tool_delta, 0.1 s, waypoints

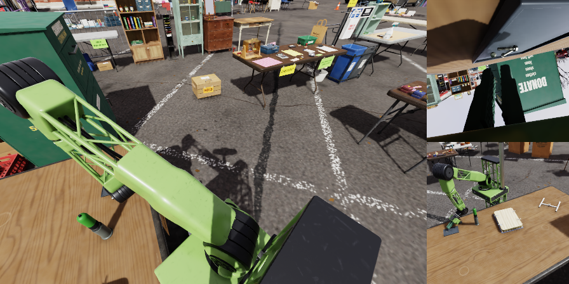R -543 762 506, -62 47 63, -71 0 -70, 10. Base. Camera 790, 0 71 71, 100 0 0

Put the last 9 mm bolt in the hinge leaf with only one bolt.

R507500504500500500499 B500500500
